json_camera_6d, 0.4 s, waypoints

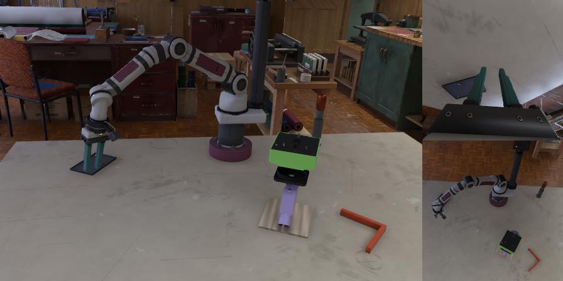R -383 82 1259, -24 87 43, -67 17 -73, 29. Camera 674, 3 -91 -40
{"arm": {"position": [-0.383, 0.082, 1.259], "rotation": [0.705, 0.463, -0.536, -0.666, 0.175, -0.725], "gripper": 0.029}}

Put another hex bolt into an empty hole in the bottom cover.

{"arm": {"position": [-0.421, 0.079, 1.322], "rotation": [0.332, 0.457, -0.825, -0.933, 0.028, -0.360], "gripper": 0.026}}
